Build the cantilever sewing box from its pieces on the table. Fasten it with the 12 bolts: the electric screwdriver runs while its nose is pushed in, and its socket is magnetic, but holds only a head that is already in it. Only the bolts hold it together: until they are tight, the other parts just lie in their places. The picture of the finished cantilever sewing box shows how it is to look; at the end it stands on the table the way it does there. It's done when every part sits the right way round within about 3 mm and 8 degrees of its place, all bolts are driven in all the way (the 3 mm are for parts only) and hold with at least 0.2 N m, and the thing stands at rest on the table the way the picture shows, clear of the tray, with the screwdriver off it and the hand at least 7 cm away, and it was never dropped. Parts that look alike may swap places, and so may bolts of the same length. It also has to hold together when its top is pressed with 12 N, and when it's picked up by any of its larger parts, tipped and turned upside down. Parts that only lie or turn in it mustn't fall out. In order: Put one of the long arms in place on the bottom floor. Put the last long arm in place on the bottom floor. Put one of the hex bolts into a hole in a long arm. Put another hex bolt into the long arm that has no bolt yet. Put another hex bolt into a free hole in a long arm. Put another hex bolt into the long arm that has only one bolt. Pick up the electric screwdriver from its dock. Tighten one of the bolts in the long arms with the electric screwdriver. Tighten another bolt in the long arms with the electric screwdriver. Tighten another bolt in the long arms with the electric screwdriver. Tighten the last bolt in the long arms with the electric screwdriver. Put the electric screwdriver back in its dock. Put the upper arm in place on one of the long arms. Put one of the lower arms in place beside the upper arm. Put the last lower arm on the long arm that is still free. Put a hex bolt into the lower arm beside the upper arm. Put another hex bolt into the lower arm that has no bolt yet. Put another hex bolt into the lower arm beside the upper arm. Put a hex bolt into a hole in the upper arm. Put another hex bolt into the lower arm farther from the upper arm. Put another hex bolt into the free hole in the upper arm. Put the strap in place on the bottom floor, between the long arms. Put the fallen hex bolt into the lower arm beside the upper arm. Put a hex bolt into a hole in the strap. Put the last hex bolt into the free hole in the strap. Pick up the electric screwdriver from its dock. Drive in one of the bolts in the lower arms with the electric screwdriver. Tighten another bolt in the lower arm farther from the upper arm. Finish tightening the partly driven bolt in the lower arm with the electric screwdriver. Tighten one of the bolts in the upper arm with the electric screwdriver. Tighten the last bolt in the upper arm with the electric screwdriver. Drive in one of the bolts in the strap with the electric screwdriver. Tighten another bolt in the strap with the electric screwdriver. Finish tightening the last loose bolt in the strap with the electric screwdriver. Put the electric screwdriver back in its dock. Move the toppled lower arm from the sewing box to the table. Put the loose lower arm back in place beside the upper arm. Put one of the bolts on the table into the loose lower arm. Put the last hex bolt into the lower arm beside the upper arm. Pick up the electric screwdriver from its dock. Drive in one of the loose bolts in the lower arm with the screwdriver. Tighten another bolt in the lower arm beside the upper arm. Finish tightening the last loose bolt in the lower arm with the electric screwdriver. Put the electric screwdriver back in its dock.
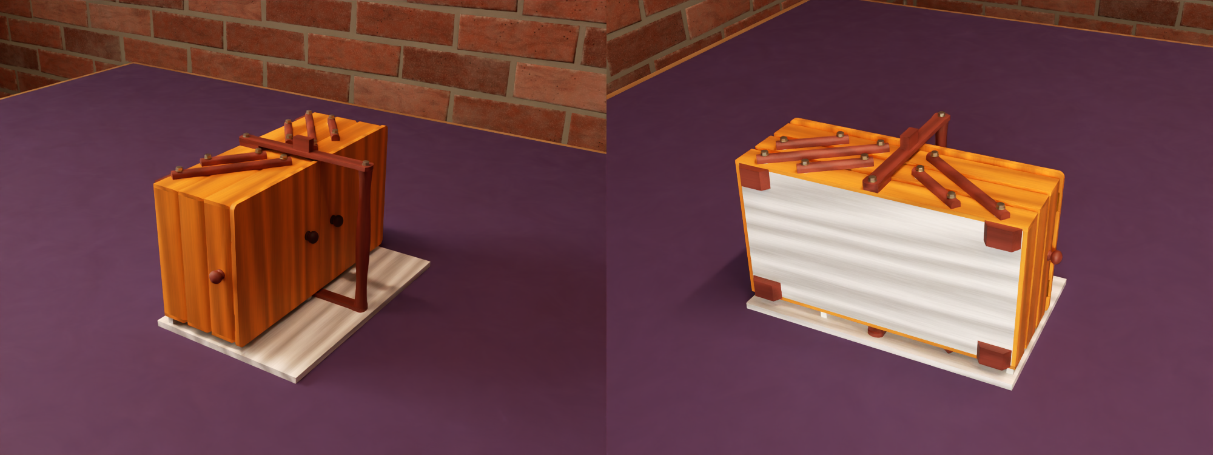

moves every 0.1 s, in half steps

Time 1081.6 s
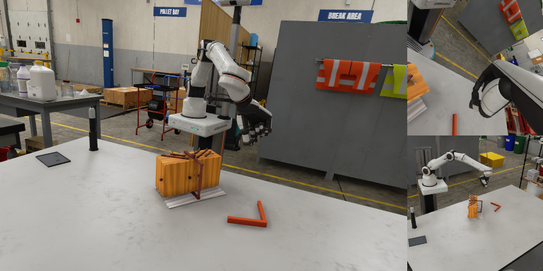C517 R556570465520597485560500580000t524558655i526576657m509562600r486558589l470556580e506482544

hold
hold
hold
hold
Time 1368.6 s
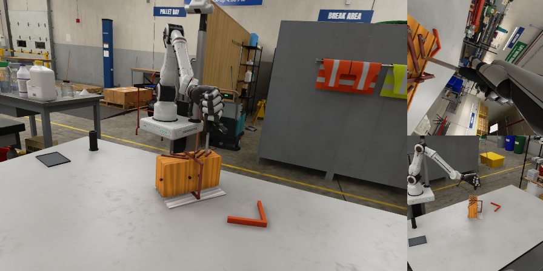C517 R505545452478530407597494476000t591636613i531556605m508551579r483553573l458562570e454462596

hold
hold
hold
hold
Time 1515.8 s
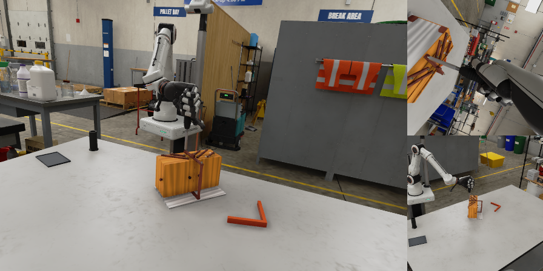C517 R491546456516533407599500517000t592636613i531550589m508551578r483552567l458562570e444462594

hold
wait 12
R499498504
hold
R499498502
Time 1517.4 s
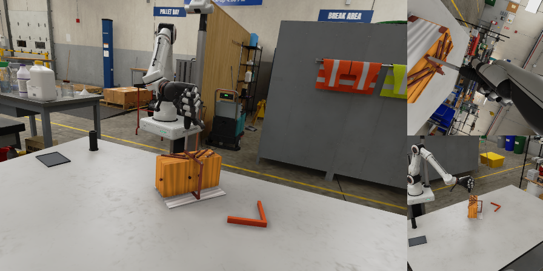C517 R491546456516533407599500517000t592636613i531550589m508551578r483552567l458562570e444462594

R499498502
hold
R499498504
hold
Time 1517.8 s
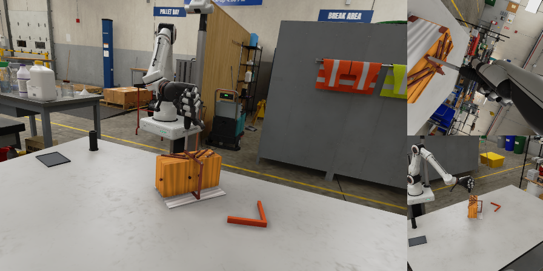C517 R491546456516534407599500517000t592636613i531550589m508551578r483552567l458562570e444462594

hold
hold
hold
hold
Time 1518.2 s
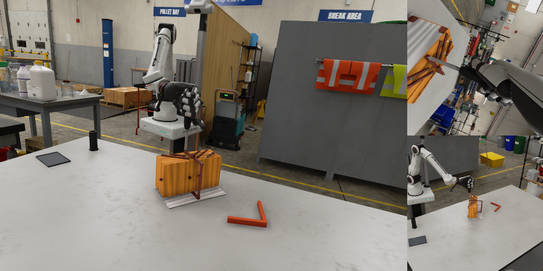C517 R491546456516534407599500517000t592636613i531550589m508551578r483552567l458562570e444462594

hold
R501498502
R502498501
R501498502
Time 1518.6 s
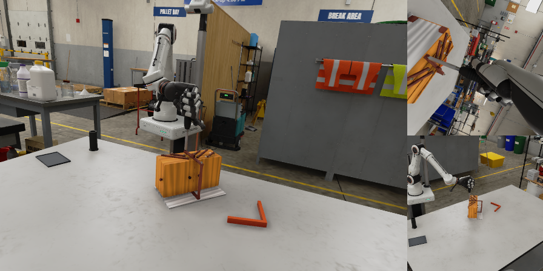C517 R491546456516534407599500517000t592636613i531550589m508551578r483552567l458562570e444462594

R501498504
R500498506
R498498506
R495498505
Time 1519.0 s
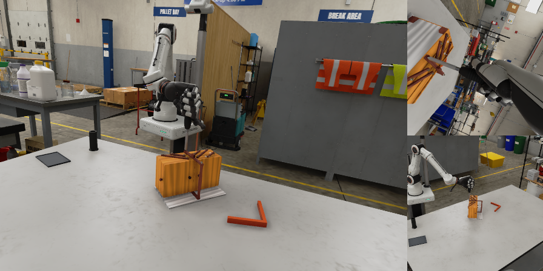C517 R491546457516534407599501517000t592636613i531550589m508551578r483552567l458562570e444462594

R493498502
R496498499
R499498498
R502498501
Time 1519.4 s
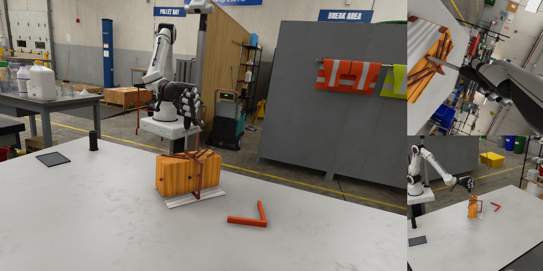C517 R491546456516534407599500517000t591636613i531550589m508551578r483552567l458562570e444462594

hold
R501498502
R501498504
hold
